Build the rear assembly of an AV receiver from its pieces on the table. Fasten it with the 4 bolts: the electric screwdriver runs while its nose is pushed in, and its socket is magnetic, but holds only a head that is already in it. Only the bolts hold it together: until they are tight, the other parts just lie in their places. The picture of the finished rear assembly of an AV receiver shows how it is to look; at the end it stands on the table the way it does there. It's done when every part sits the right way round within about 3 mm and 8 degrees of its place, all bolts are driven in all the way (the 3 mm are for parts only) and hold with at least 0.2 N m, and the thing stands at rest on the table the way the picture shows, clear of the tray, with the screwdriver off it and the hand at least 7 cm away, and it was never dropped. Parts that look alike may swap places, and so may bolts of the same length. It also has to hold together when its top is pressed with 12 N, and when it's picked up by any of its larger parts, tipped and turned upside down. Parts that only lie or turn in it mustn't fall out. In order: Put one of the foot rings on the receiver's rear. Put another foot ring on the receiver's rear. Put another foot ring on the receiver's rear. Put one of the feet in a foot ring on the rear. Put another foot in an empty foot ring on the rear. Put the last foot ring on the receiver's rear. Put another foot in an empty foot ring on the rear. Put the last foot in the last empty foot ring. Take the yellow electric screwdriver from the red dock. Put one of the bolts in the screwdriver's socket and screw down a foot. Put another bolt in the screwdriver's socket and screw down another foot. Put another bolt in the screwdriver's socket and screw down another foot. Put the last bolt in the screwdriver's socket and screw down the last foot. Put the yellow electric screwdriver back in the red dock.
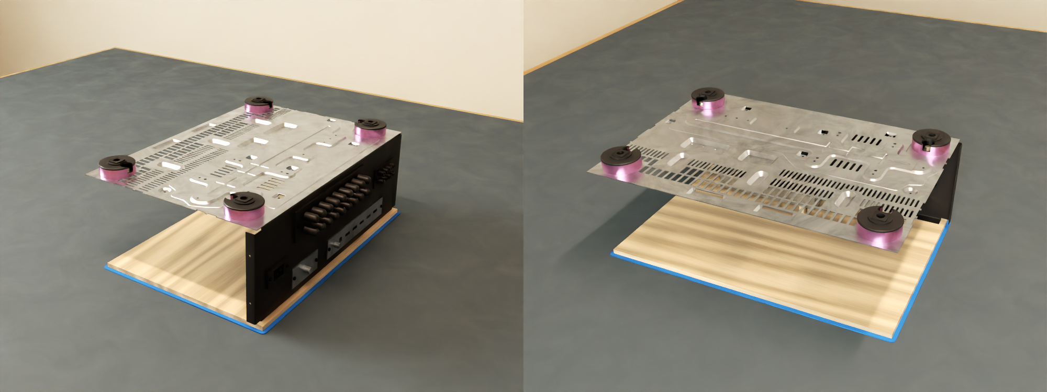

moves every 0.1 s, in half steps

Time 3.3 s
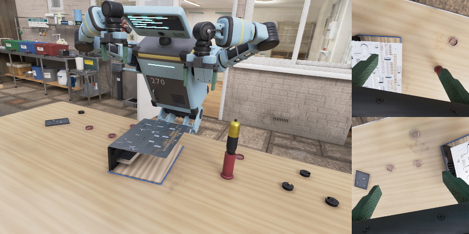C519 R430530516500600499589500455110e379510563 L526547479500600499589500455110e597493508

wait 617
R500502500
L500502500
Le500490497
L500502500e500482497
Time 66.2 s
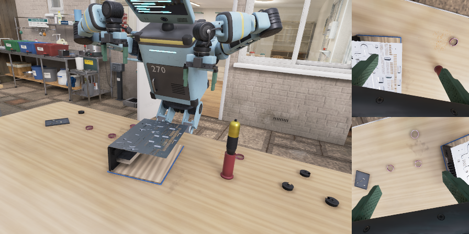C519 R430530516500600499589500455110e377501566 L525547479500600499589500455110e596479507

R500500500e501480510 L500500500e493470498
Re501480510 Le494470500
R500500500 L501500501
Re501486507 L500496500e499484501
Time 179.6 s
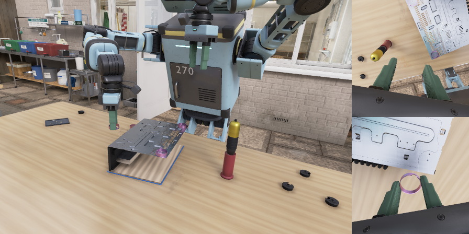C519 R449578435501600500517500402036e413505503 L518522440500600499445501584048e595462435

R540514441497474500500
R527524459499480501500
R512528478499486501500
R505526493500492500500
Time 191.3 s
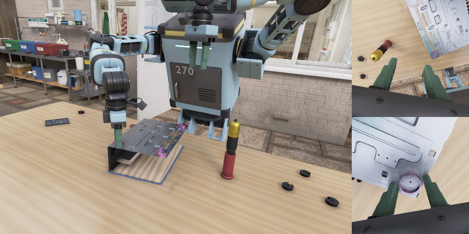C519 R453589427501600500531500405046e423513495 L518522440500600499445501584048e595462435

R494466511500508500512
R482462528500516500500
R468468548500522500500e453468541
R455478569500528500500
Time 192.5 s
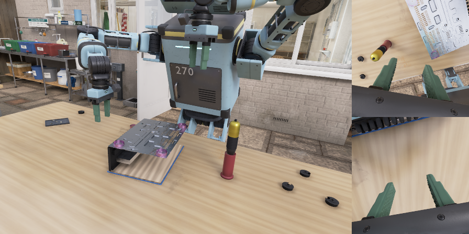C519 R426583470500600500468500405058e394505537 L518522440500600499445501584048e595462435

R444518587500534500500
R444518587500536500500e485508599
R443518588501536501500
R444518587501534501500
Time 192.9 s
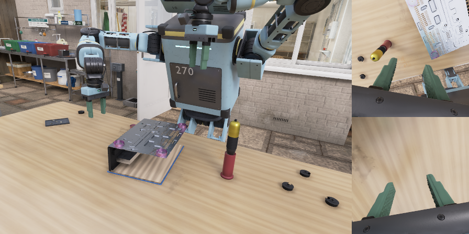C519 R416586487500600499447499415058e390508559 L518522440500600499445501584048e595462435

R446520589501534499500
R444520587501536499500
R443520586501536501500
R443520586501534501500
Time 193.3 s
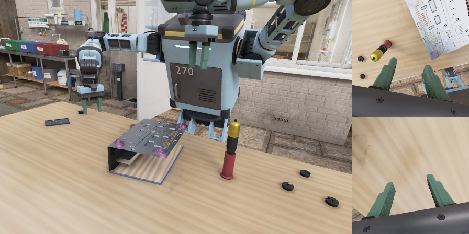C519 R402591509500600500424500435058e393511581 L518522440500600499445501584048e595462435

R443522586500534500500
R443520586500536500500
R443520586501536501500
R443520586501534501500e536510568
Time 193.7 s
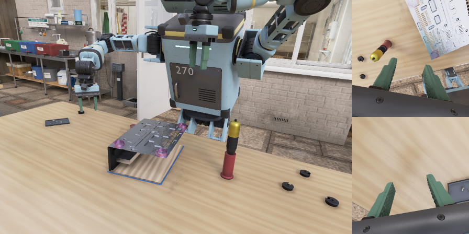C519 R390595528500600500410500457058e400513599 L518522440500600499445501584048e595462435

R443520586500534500500
R446522586500536500500
R445520584500536500500e532508546
R445522584501534501500
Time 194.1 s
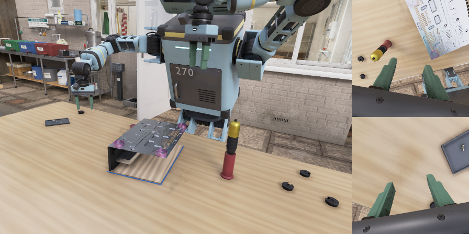C519 R378600547500600500402500482058e408515611 L518522440500600499445501584048e595463435

R445520581501534501500
R446516580500534500500e522506526
R452516577500532500500
R461514564500526500500
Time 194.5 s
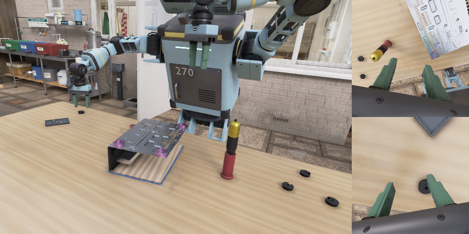C519 R367604564500600500400500508058e413516617 L518521440500600499445501584048e595463435

R468512551501520501500
R475508537501514501500
R482504525501510501500
hold
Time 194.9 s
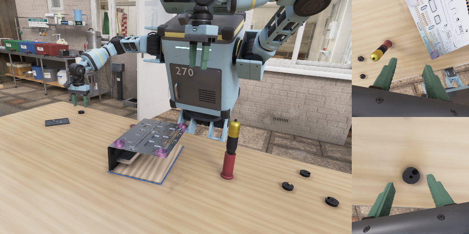C519 R361606573500600500402500519058e413516618 L518522440500600499445501584048e595463435

R499500501
hold
hold
hold
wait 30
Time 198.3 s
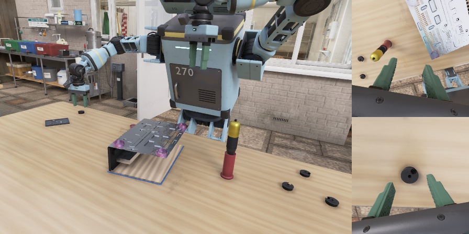C519 R361606573500600500402499520058e413516618 L518522440500600499445501584048e595463435

R500510500e500508500
R500526500
R500534500
R501532501
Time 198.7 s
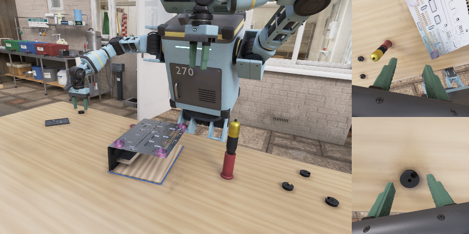C519 R361611573500600501402500520058e412517616 L518522440500600499445501584048e595462435

R503522500
R503516500
R500510500
hold
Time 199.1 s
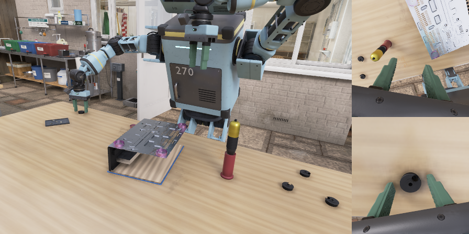C519 R361614573500600500402500520058e411517615 L518522440500600499445501584048e595462435

hold
R500500500500500500460
R500500500500500500460
R500500500500500500460
R500500500500500500460
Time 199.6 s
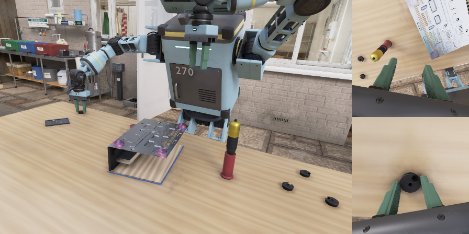C519 R361614573500600500402500520036e411517614 L518522440500600499445501584048e595462435

R500500500500500500490
R500500500500500500490
R500500500500500500490
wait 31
R501492499500498500500
R503476497499496499500
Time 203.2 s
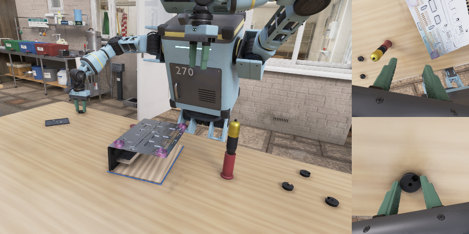C519 R362613573500600500402500519036e411517615 L518522440500600499445501584048e595462435

R509464486499490499500
R521458470501480499500
R533458450501472499500
R542460434502468496500
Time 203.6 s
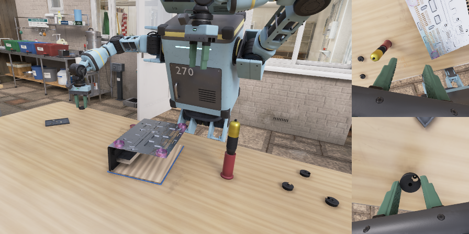C519 R367604565501600501400501503036e412515617 L518522440500600499445501584048e595462435

R548462423502464496500
R550464421502462496500
R551468420500462497500e478502474
R553470418500464497500
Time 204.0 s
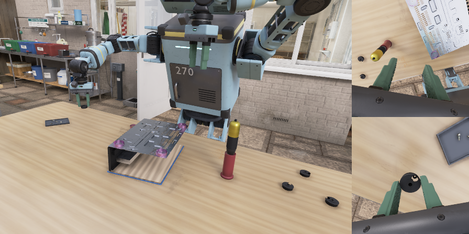C519 R378596547502600502403503475036e408514612 L518522440500600499445501584048e595462435

R553472418500464494500
R553476418500464494500
R553478418500462494500
R554476420499462496500
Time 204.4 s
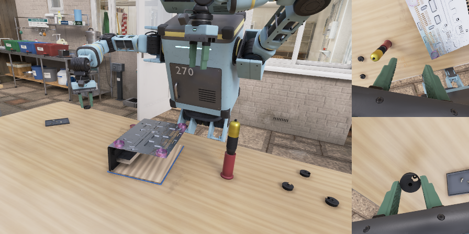C519 R389591529505600503415506448036e401513601 L518522440500600499445501584048e595462435

R554476420499464496500
R553476418499464496500
R553478418500462494500e470486418
R554480417499462496500
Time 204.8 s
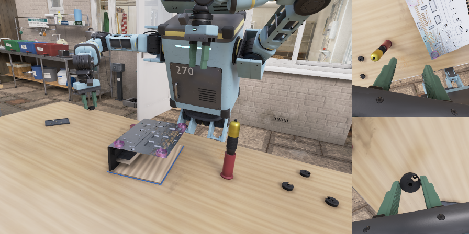C519 R400586511507600505433508427036e394511586 L518521440500600499445501584048e595462435

R553480416499464496500
R555484419500464494500e484488406
R554478417497464494500
R553476416497462494500
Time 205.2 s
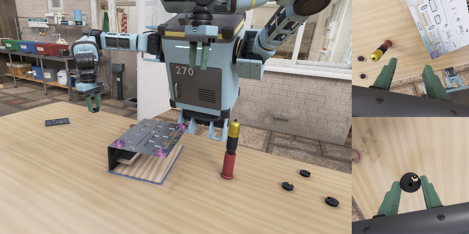C519 R412582493509599506456510411036e390508565 L518522440500600499445501584048e595462435

R553476416497462494500
R551480417497464494500
R551480417497464494500e515486407
R554482417497464494500
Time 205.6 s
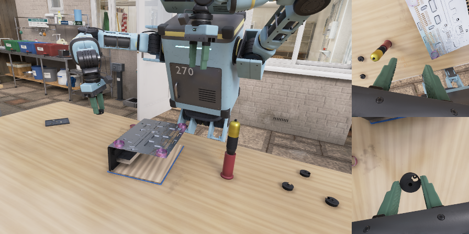C519 R423577475512599508483510402036e392506544 L518522440500600499445501584048e595462435

R554482417496464496500
R554484417497462494500
R554486417496462493500
R554488417496464493500e543498417
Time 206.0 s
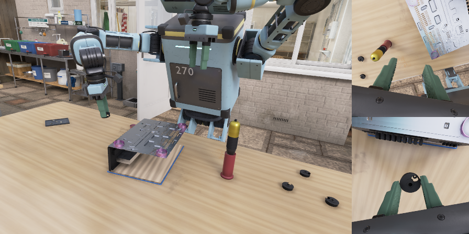C519 R435574456514599509511508401036e399506524 L518522440500600499445501584048e595462435

R554490417495464494500
R555492416495464494500
R555500419496464496500
R554504420495466494500
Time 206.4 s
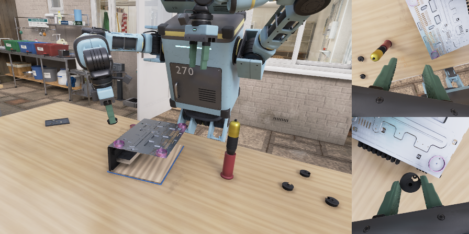C519 R447573438515598511538504408036e410507506 L518522440500600499445501584048e595462435

R546512430495468494500
R536524445496474496500
R523530463497480497500
R511530479497486497500
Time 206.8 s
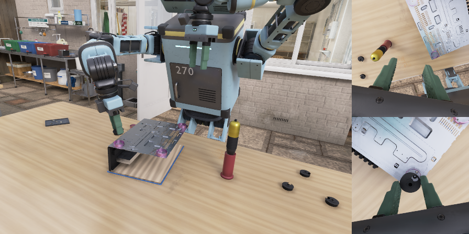C519 R454578427517598511555500416036e422512495 L518522440500600499445501584048e595462435

R503522492499492499500
hold
hold
hold
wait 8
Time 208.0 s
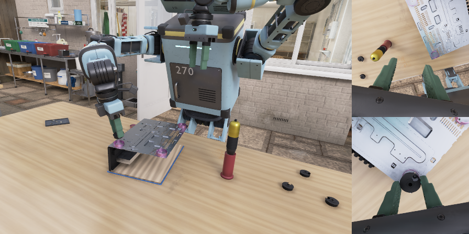C519 R454580427517598511556500417036e424513494 L518522440500600499445501584048e595462435

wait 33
R500502500
R501508501
R501516501
R500518503
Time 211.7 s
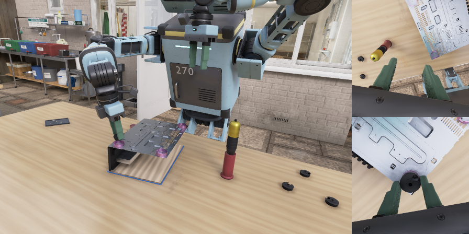C519 R454582427517598511556500417036e424514494 L518522440500600499445501584048e595462435

R499516501
R497512500501500499500
R499510499
R499508499
